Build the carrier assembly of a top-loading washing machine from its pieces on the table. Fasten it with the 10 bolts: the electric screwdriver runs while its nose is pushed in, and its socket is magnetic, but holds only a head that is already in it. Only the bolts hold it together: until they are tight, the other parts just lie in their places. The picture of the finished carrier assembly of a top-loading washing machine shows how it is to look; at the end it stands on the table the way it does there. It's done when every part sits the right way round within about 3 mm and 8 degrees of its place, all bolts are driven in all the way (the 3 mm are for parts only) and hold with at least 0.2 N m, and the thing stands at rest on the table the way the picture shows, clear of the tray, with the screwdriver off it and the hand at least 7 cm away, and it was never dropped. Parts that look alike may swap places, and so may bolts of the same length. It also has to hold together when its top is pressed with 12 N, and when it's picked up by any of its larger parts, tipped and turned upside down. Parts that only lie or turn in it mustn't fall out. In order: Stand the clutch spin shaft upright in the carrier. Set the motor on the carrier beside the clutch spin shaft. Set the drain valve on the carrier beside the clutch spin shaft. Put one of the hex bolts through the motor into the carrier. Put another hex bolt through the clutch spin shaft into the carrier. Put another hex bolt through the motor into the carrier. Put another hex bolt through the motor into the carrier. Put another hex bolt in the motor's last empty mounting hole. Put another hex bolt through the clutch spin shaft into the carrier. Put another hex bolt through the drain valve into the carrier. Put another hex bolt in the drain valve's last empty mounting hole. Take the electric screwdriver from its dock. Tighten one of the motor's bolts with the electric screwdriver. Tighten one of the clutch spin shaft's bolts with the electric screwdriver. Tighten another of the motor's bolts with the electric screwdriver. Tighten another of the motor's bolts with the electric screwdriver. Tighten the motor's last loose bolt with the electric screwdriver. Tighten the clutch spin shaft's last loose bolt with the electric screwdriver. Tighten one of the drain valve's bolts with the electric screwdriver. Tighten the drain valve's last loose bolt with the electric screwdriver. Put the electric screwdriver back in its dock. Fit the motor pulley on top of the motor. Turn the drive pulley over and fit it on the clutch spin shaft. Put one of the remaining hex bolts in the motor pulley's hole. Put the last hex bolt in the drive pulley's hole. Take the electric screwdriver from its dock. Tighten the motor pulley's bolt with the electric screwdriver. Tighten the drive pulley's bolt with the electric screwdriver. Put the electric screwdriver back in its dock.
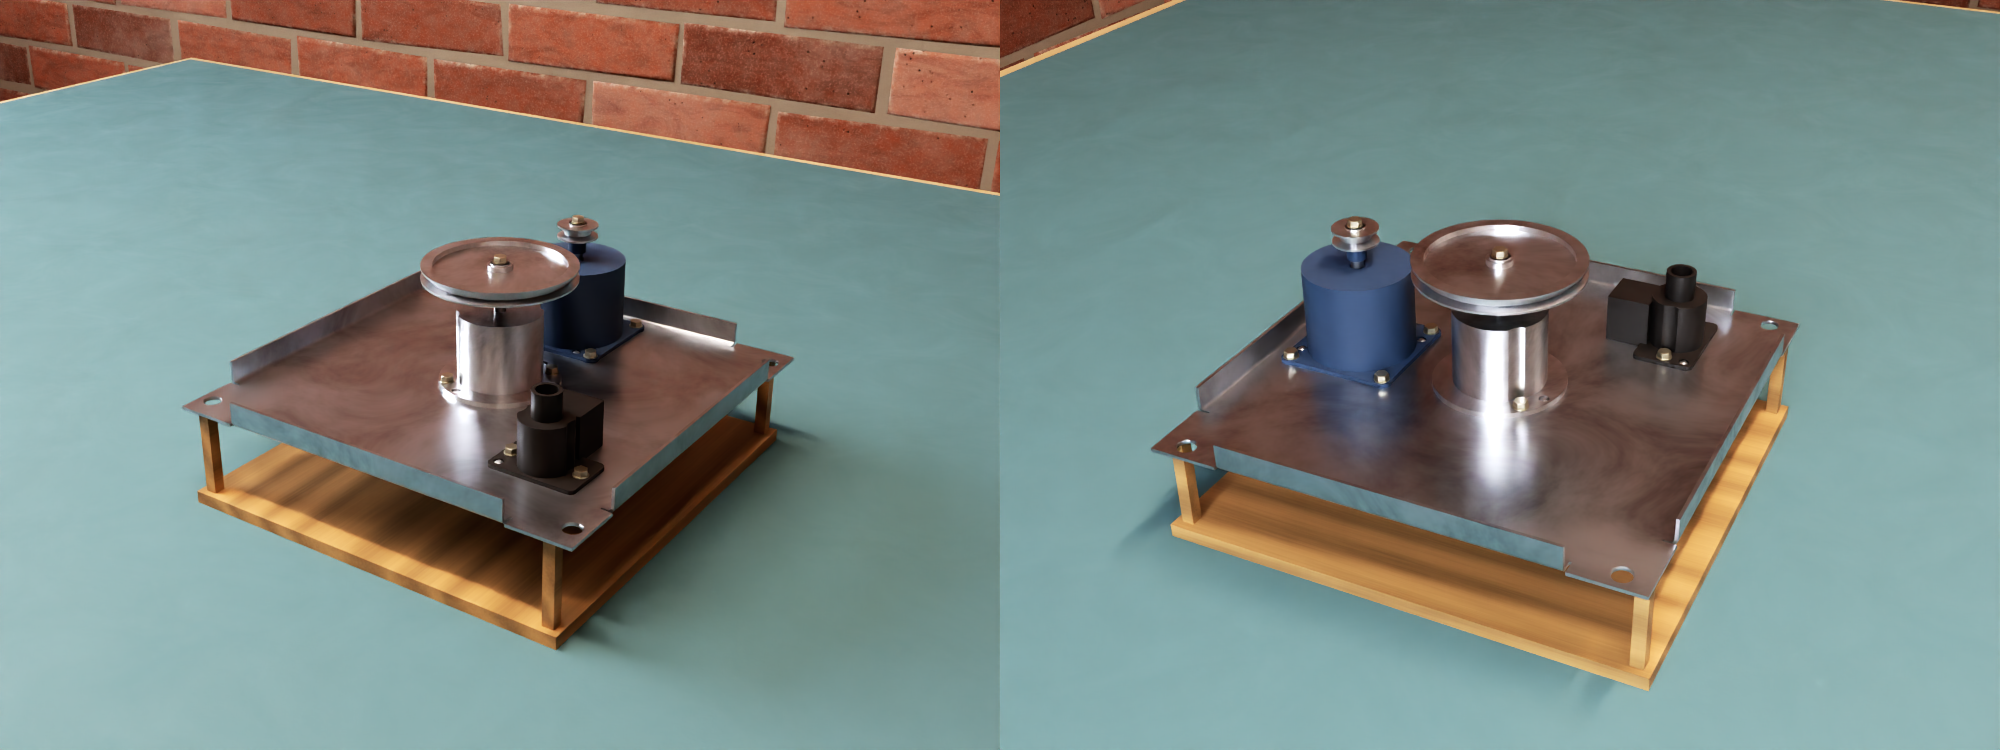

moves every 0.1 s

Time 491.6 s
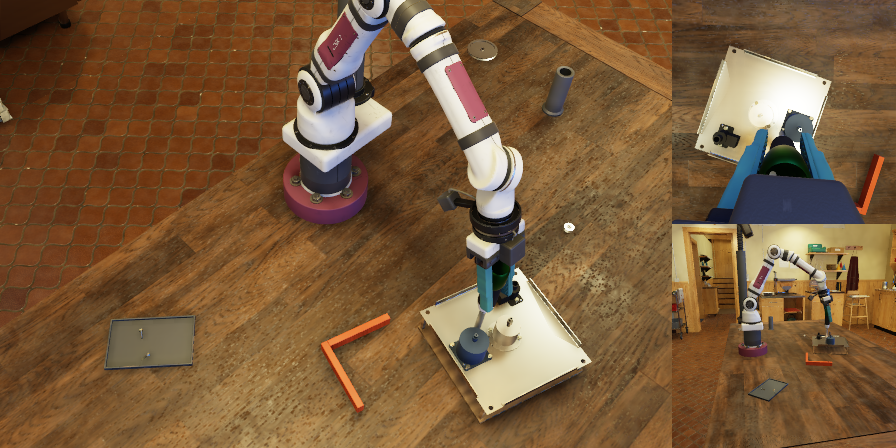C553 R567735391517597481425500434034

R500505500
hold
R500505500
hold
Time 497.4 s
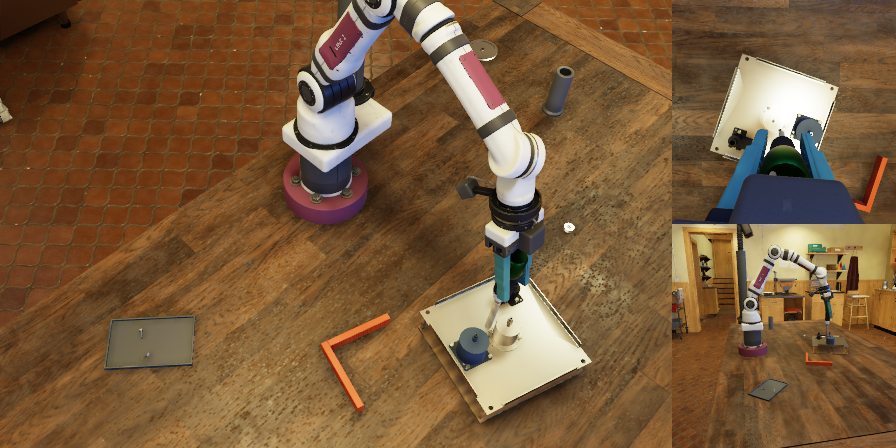C553 R573731393516597481424500434034

hold
hold
hold
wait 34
R501500500
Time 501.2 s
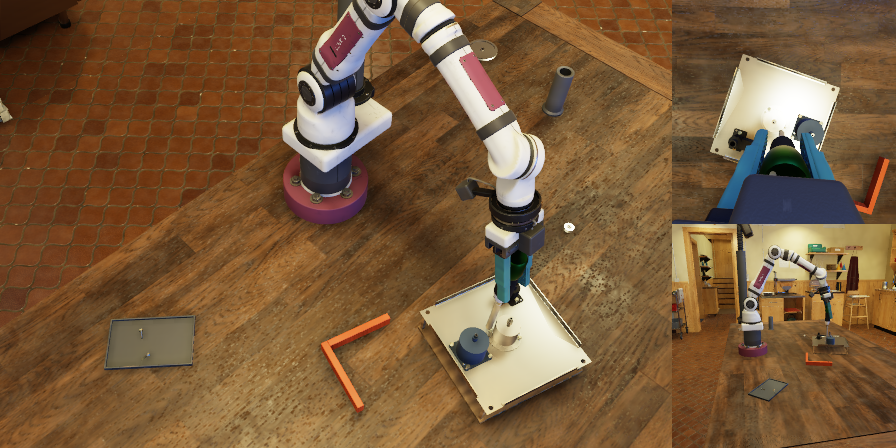C553 R573732393517597481425500434034

R501501500
R502502499
R502503499
R502504500
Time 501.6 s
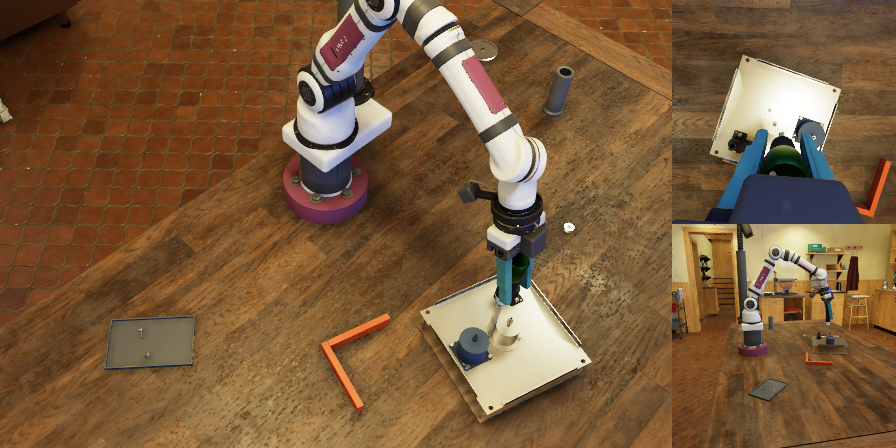C553 R574733392517597481425500434034

R501505500
R500507500
R500507500
R500506500
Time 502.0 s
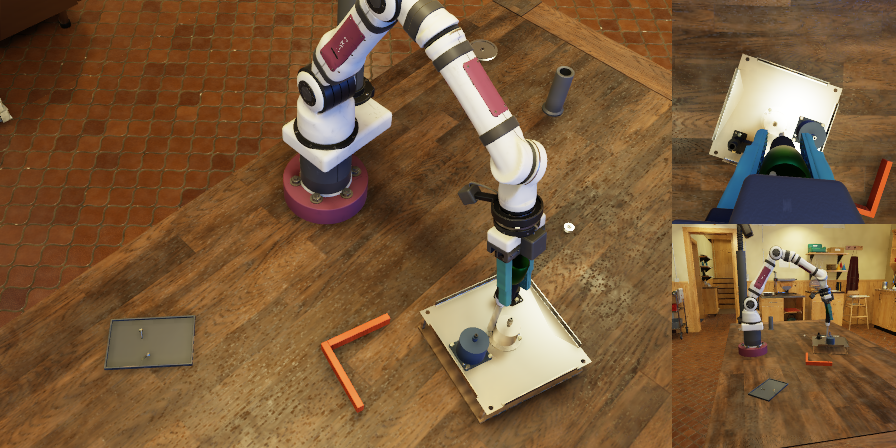C553 R574734392517597481425500434034

hold
R499505500
R500505500
hold
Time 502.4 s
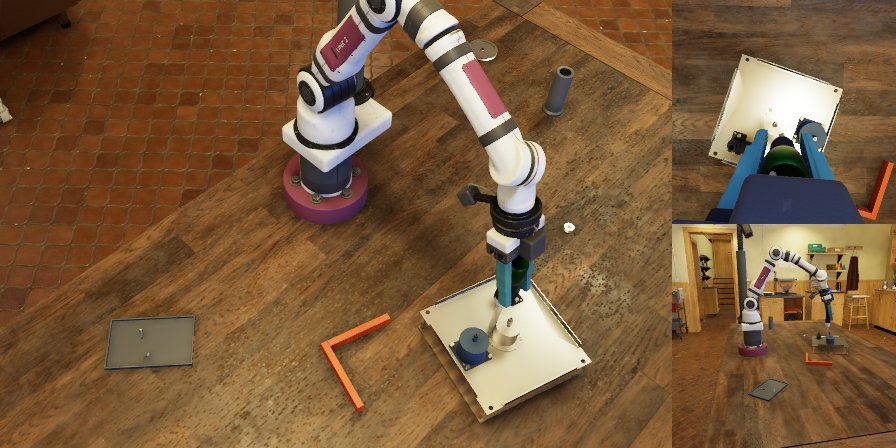C553 R574734392517597481425500434034

hold
hold
hold
hold
